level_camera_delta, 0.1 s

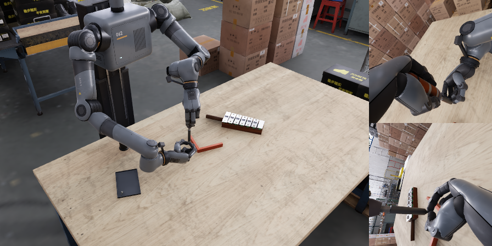R 15 898 1073, 38 -8 92, 83 47 -30, 0, tips 17 40 107, 24 53 109, 6 45 63, -14 42 57. L 14 773 1067, 0 100 3, -14 -3 99, 21, tips 17 -26 123, 25 -63 125, 6 -64 125, -14 -43 56. Base. Camera 991, 0 59 81, 100 1 0

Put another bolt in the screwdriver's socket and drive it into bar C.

R500500500500500500501t501504498i500495497m500500500r500499500 L500499500500500500485t505465486i499517494m500514494r500500500 B500500500
